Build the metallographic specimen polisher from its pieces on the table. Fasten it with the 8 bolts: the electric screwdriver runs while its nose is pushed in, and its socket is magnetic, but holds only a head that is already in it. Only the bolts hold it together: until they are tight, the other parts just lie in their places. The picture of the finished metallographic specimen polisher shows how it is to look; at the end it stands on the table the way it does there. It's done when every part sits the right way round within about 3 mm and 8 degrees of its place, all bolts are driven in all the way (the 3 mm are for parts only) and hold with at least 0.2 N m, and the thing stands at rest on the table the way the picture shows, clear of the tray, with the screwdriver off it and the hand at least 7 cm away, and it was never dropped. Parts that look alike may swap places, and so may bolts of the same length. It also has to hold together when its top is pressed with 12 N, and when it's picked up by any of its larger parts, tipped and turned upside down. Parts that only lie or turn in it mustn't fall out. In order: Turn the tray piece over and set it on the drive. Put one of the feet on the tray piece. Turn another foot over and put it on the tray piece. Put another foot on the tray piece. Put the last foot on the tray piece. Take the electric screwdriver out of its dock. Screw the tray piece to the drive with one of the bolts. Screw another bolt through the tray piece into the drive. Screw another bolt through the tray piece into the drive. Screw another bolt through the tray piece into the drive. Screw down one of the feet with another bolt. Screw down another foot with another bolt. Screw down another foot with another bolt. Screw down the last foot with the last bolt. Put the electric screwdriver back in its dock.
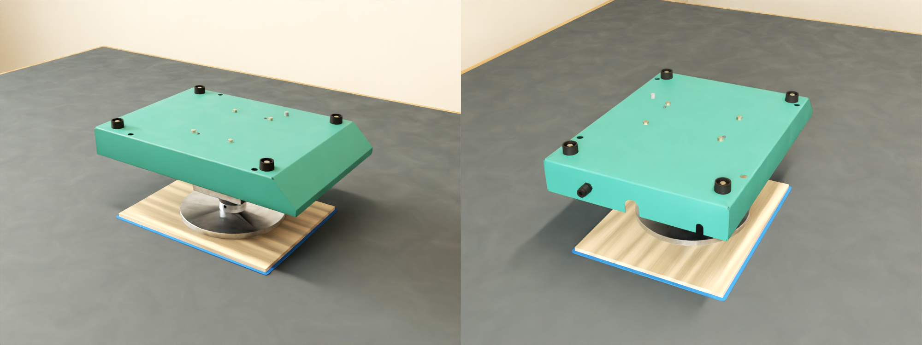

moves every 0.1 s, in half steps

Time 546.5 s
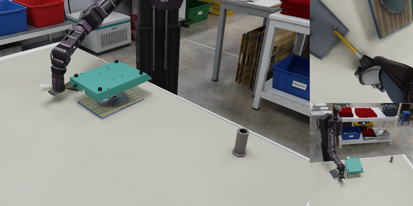C532 R383673551425565513552570452000t529553586i517531558m505530558r492526555l482525553e426606612

R532494479498478500500
R517496492
Rl500510486
hold
hold
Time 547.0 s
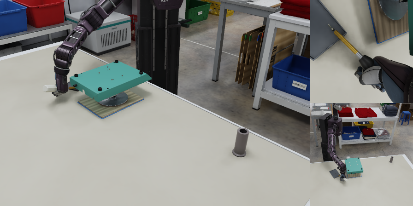C532 R386673547424565505557570457000t529553586i517531558m505530558r492526555l482525553e426607613

hold
hold
R502496502
Ri502508490
hold
hold
hold
Ri501507490
Rl499510486
hold
hold
Ri500507490
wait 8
Rr498511489
hold
Rl499509485
hold
Ri501507490
R502496502500502500500
R499496506505508508500
R495494509509512513500
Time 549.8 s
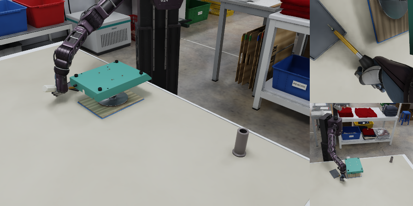C532 R386673548423564507556571457000t529553586i517531558m505530558r492526555l482525553e427606612

R497496506507510513500
R500498504505508508500
R500500504
R502500504
